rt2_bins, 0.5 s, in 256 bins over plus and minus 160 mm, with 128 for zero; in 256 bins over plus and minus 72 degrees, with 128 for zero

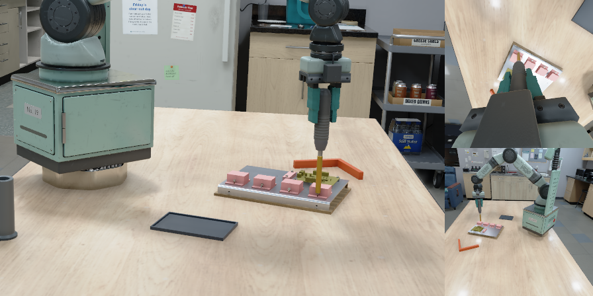R 464 283 203, 0 2 -100, -43 -90 -2, 31. Camera 1439 -890 502, -71 66 -24, 67 74 4

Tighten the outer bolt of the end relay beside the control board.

0 128 128 127 128 128 128 255
